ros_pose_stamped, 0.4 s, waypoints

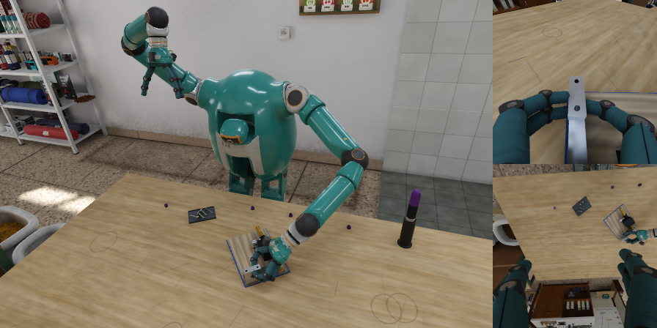R 344 -160 542, 26 0 -96, 0 100 0, 126, tips 0 -75 146, 12 74 147, -12 74 147. L 578 234 45, 48 -62 -62, -78 -63 2, 16, tips 0 19 130, 12 -14 131, -12 -14 130. Base. Camera 1221 555 906, -77 -37 -53, -38 92 -9
right_pose: {position: {x: 0.3439, y: -0.1596, z: 0.5422}, orientation: {x: 0.000, y: 0.991, z: 0.002, w: 0.133}}
right_gripper: {position: 0.1261}
right_thumb: {thumb_x: 0.0000, thumb_y: -0.0749, thumb_z: 0.1456}
right_index: {index_x: 0.0115, index_y: 0.0737, index_z: 0.1467}
right_middle: {middle_x: -0.0115, middle_y: 0.0737, middle_z: 0.1467}
left_pose: {position: {x: 0.5777, y: 0.2337, z: 0.0446}, orientation: {x: 0.813, y: -0.386, z: 0.390, w: 0.195}}
left_gripper: {position: 0.0158}
left_thumb: {thumb_x: 0.0000, thumb_y: 0.0188, thumb_z: 0.1296}
left_index: {index_x: 0.0115, index_y: -0.0142, index_z: 0.1307}
left_middle: {middle_x: -0.0115, middle_y: -0.0139, middle_z: 0.1301}
base: {forward: 0.0000, left: 0.0000, turn_left: 0.000}

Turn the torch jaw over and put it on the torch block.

right_pose: {position: {x: 0.3438, y: -0.1595, z: 0.5421}, orientation: {x: 0.000, y: 0.991, z: 0.002, w: 0.133}}
left_pose: {position: {x: 0.5777, y: 0.2336, z: 0.0448}, orientation: {x: 0.813, y: -0.385, z: 0.390, w: 0.195}}
left_gripper: {position: 0.0011}
left_thumb: {thumb_x: 0.0000, thumb_y: 0.0131, thumb_z: 0.1264}
left_index: {index_x: 0.0115, index_y: -0.0092, index_z: 0.1286}
left_middle: {middle_x: -0.0115, middle_y: -0.0084, middle_z: 0.1273}
base: {forward: 0.0000, left: 0.0001, turn_left: 0.000}
